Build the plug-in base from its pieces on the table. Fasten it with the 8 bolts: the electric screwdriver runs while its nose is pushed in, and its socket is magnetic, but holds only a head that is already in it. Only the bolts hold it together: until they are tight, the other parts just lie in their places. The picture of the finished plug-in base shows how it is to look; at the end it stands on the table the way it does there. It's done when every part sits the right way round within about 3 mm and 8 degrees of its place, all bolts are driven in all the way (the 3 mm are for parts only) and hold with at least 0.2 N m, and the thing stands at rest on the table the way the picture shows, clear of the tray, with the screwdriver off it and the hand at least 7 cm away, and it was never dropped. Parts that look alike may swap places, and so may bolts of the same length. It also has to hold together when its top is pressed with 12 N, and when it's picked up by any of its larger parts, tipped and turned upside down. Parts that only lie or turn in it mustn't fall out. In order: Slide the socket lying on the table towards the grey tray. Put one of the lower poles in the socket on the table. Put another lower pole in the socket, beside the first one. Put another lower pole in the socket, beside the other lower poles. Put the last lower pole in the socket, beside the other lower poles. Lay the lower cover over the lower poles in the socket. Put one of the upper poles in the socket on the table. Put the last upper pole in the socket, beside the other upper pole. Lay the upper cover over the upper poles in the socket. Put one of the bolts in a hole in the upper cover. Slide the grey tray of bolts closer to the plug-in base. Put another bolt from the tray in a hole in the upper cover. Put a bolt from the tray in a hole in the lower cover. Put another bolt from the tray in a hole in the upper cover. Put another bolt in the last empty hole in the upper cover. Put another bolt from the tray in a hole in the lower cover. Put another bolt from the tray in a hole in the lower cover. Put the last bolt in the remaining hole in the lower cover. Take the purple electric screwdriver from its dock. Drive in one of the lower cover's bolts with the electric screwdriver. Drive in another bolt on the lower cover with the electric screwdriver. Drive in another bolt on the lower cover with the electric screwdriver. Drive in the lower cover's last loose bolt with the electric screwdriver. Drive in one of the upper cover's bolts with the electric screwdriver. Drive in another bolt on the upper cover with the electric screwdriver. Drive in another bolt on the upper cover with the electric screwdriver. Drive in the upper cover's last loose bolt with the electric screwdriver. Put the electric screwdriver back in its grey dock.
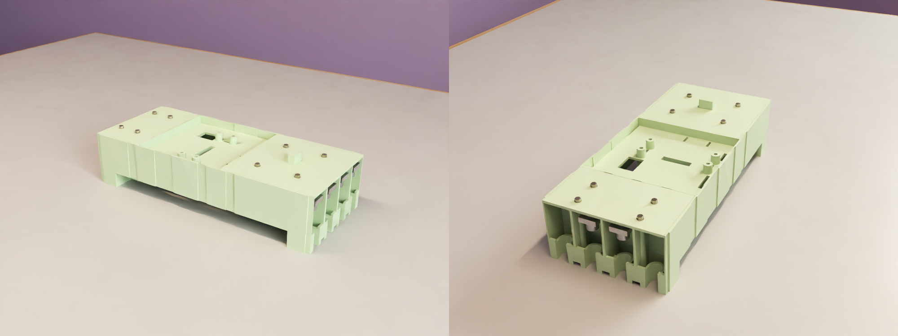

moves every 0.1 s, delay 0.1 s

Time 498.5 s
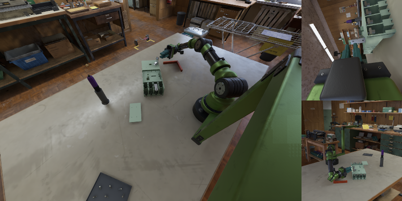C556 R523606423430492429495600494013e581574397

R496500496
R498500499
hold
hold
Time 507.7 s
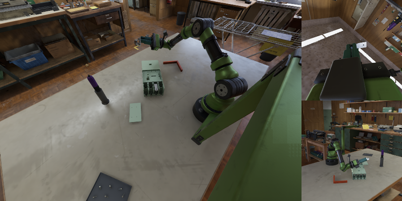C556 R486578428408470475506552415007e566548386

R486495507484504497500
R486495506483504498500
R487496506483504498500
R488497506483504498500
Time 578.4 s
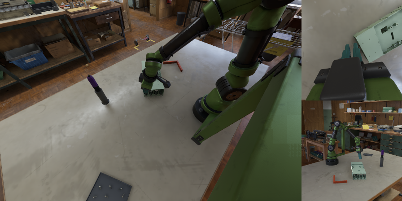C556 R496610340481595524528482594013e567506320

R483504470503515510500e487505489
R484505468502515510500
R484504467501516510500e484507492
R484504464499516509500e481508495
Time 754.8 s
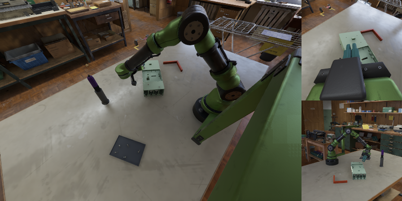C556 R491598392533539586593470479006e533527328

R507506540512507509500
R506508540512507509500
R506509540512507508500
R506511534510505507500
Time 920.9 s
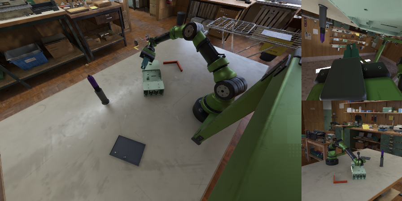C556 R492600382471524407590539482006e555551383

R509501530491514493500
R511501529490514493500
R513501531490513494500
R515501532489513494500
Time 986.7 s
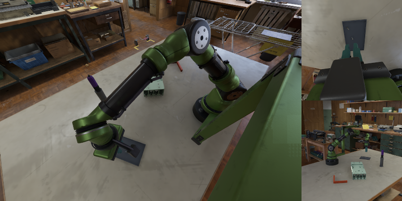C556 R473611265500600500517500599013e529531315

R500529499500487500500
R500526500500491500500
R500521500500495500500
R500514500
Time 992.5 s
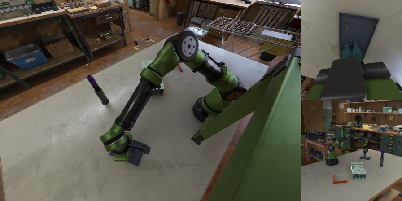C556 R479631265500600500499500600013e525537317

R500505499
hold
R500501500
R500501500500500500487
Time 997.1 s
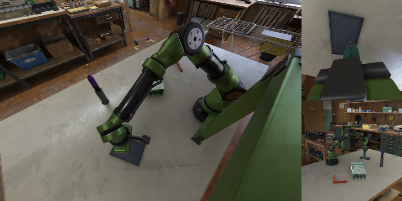C556 R481623275506599508494492599006e528532319

R506478547512492490500
R506480548512492489500
R506481548512492489500e504496505
R507482547512492489500
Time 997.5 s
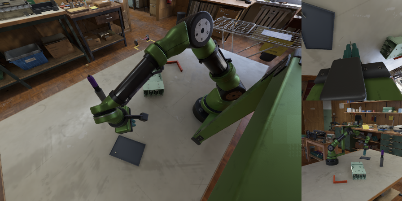C556 R483614296518595527480477595006e532528321

R508483547511492488500
R507484546511492488500
R507486546510492488500
R507487545509493487500
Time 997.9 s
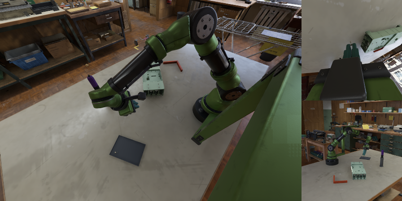C556 R487606316529585544464467587006e534526322

R506489545509493487500
R506490544509493487500
R507492545508493487500
R506493546507494487500
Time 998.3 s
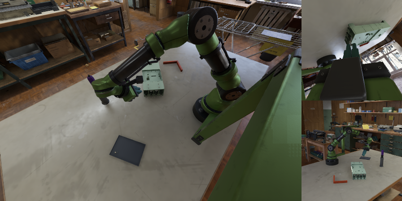C556 R489601336539572558448465578006e534526323

R504495547506494486500
R504496546506494486500
R504497546506494487500
R503498545505495487500e493509511
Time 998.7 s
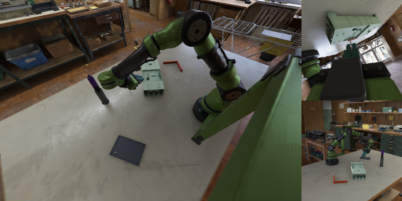C556 R492599356547557568435470570006e532528325

R503500545504495486500
R504502546504496486500
R504502546504496487500
R504503547504496487500
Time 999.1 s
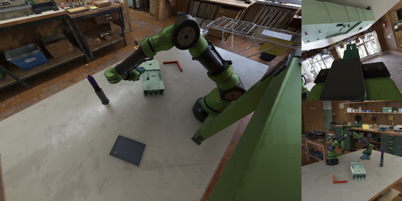C556 R493599376552541575425481563006e529532330

R505505547503497487500
R506507547503497487500
R506511540502497489500
R505516530502498492500
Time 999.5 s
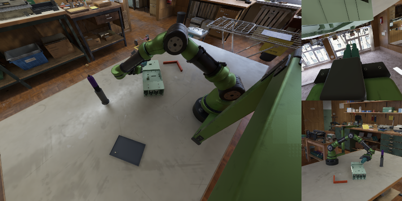C556 R496601397555527579419494559006e525540336

R502518518501499495500
R501518507e496514509
R500514501
R500508500
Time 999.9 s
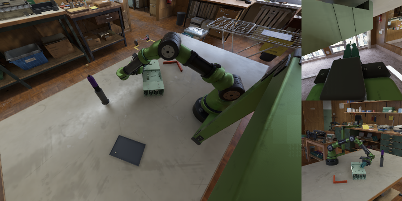C556 R497608406556521580418500557006e522547340

R500504500
hold
hold
hold
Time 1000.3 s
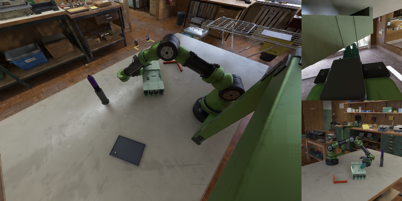C556 R497610406556521580418500557006e521548341

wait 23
R500501500
R501502499
R501503499
R500503499
R499503499
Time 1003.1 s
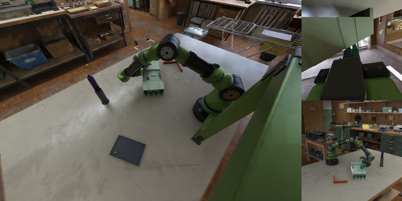C556 R497611406556521580418499557006e521549341

R499504499
R500500500
hold
hold
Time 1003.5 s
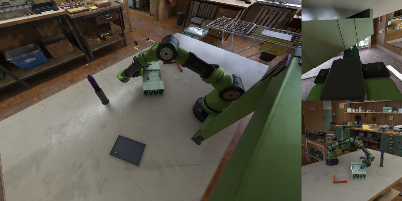C556 R497611406556520580418499557006e521549341

hold
hold
hold
hold
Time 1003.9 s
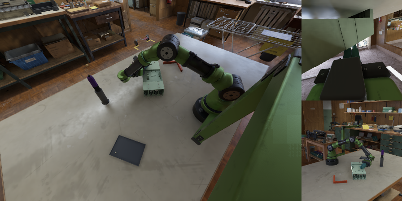C556 R497611406556521580418500557006e521549341

hold
hold
hold
hold
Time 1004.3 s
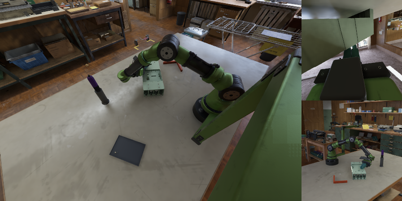C556 R497611406556521580418500557006e521549341

hold
hold
hold
hold
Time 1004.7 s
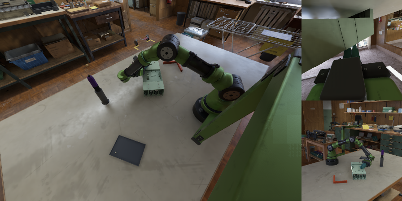C556 R497611406556521580418500557006e521549341

hold
hold
hold
hold
hold
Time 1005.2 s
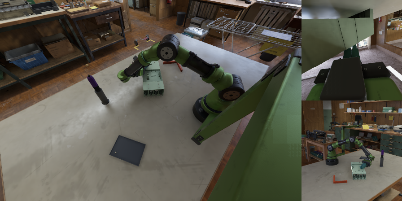C556 R497611406556521580418500557006e521549341

R499499499
hold
R499500500
R500501501
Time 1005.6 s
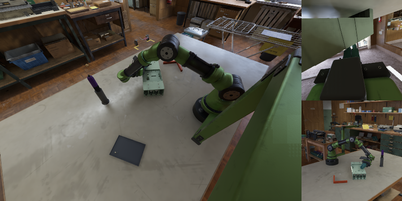C556 R497611405556521580418500557006e521549341

hold
hold
R499501501
hold
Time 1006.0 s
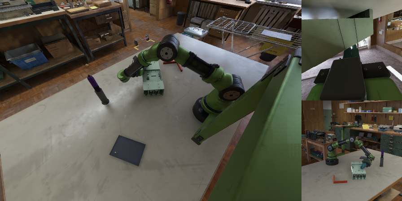C556 R497611406556521580418500557006e521549341

R500500500
R500500499
R500500498
R501500499
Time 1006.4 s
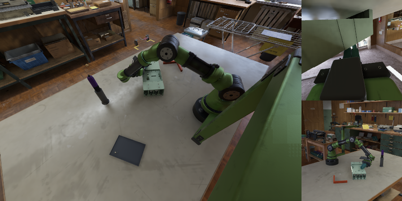C556 R497611406556521580418499557006e521549341

hold
hold
R500501501
R499501501
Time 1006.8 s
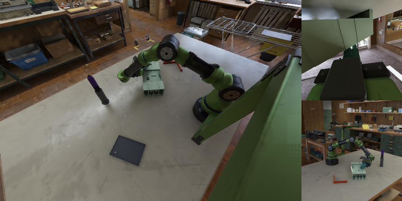C556 R497611406556521580418499557006e521549341

R500501500
R500502500
R500502500
R500502500
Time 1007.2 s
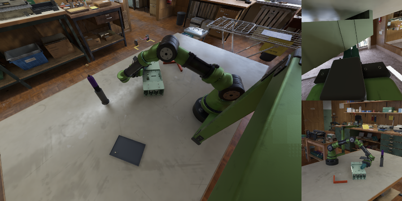C556 R497612406556521580418499557006e521550341

R500502499
R500502499
hold
R500501500
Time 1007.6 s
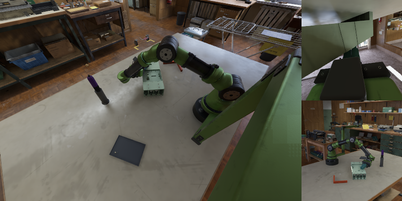C556 R497613406556521580418499557006e521550341

hold
hold
hold
hold
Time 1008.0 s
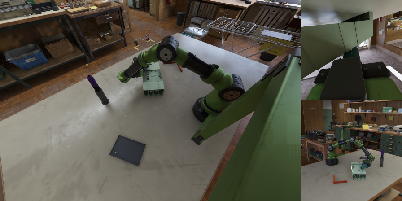C556 R497613406556521580418499557006e521550341

hold
hold
hold
hold
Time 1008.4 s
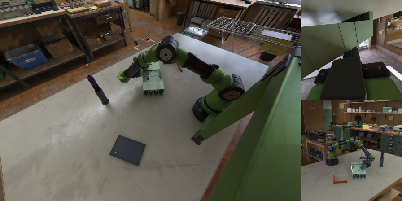C556 R497613406556521580418499557006e521550341

hold
hold
hold
hold
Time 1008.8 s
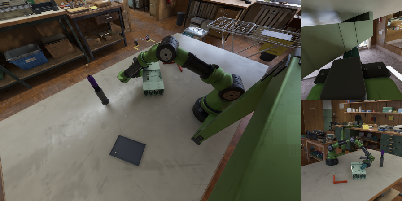C556 R497613406556521580418499557006e521550341

hold
hold
hold
R500501500500500500514
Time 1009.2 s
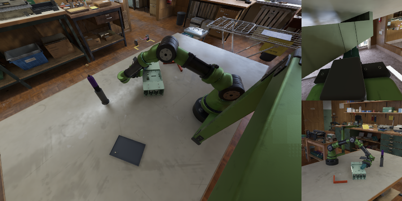C556 R497613406556521580418499557006e521550341

R500501500500500500507
hold
R500501500
R500500500
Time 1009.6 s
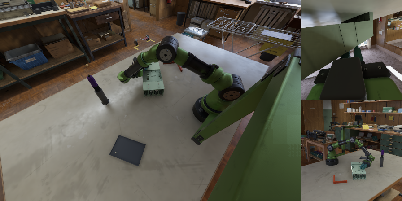C556 R497613406556521580418500557013e521550341

R499498499
R497494497
R496489495
R496487494
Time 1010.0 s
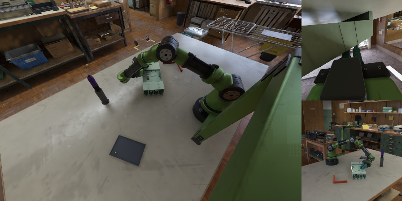C556 R496612405556521580418500557013e521550340

R497488496
R498492498
hold
R500499500
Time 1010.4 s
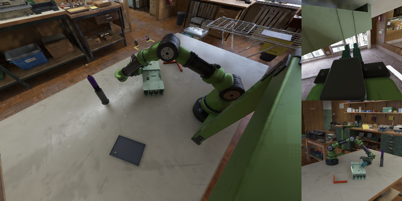C556 R495607403556521580418499557013e521547338

hold
hold
hold
hold
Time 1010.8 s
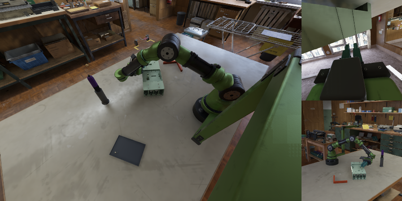C556 R495607403556521580418499557013e521547338

hold
hold
hold
hold
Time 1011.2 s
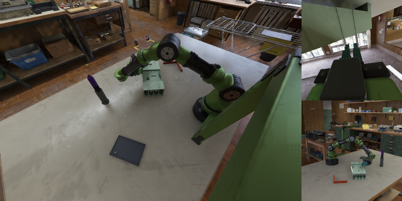C556 R495607403556521580418499557013e521547338

hold
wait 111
R500500497499500501500
R499499492498499503500
R498499484496498507503
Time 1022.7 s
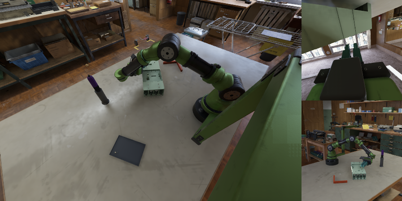C556 R495607403556522580418499557013e521547338

R497501474494497511500
R497501467492497513500
R497501463491497514500
R498501462491497514495e519475500
